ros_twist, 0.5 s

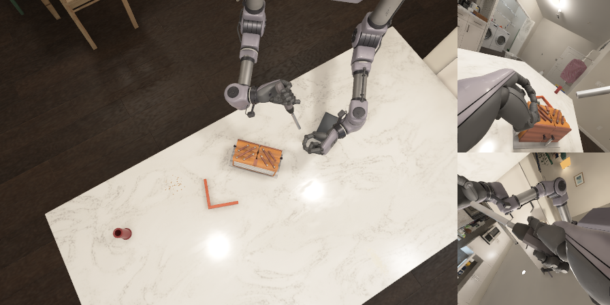R 377 -26 403, 57 70 43, -77 64 -3, 0, tips 65 96 78, 20 33 76, 5 29 63, -10 28 59, -27 39 71. L 434 49 190, 5 -95 -32, -100 -2 -9, 0, tips 17 -41 108, 21 -52 109, 5 -45 63, -12 -43 56, -28 -40 51. Base. Camera 864 -172 1358, -28 -5 -96, -16 99 0

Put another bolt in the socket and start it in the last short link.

right_twist: {linear: {x: 0.022, y: 0.061, z: -0.058}, angular: {x: -0.19, y: -0.02, z: -0.11}}
right_gripper: {position: 0.000}
right_thumb: {thumb_x: 0.000, thumb_y: 0.000, thumb_z: 0.000}
right_index: {index_x: 0.000, index_y: 0.000, index_z: 0.000}
right_middle: {middle_x: 0.000, middle_y: 0.000, middle_z: 0.000}
right_ring: {ring_x: 0.000, ring_y: 0.000, ring_z: 0.000}
right_little: {little_x: 0.000, little_y: 0.000, little_z: 0.000}
left_twist: {linear: {x: 0.001, y: -0.004, z: 0.008}, angular: {x: -0.14, y: -0.28, z: 0.24}}
left_gripper: {position: 0.000}
left_thumb: {thumb_x: 0.000, thumb_y: 0.000, thumb_z: 0.000}
left_index: {index_x: 0.000, index_y: 0.000, index_z: 0.000}
left_middle: {middle_x: 0.000, middle_y: 0.000, middle_z: 0.000}
left_ring: {ring_x: 0.000, ring_y: 0.000, ring_z: 0.000}
left_little: {little_x: 0.000, little_y: 0.000, little_z: 0.000}
cmd_vel: {linear: {x: 0.000, y: 0.000}, angular: {z: 0.000}}
